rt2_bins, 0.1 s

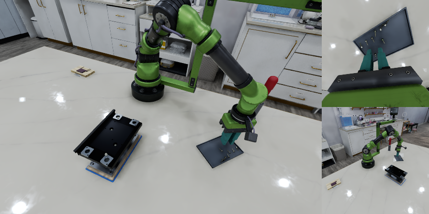R 173 414 31, 0 0 -100, 48 -88 0, 18. Camera 607 294 500, -70 -25 -67, -38 92 6

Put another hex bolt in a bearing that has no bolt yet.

0 128 128 127 128 128 127 206
